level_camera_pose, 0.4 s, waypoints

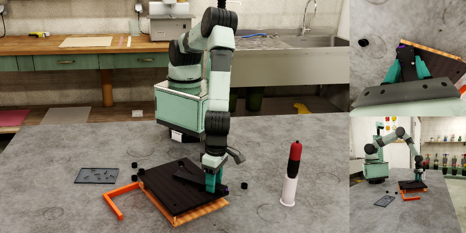R 127 646 917, 0 100 1, -52 1 -86, 40. Camera 712, 0 40 92, 100 0 0
R532662479500600501448501414040

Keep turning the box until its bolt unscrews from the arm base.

R531662479500600501485501401031
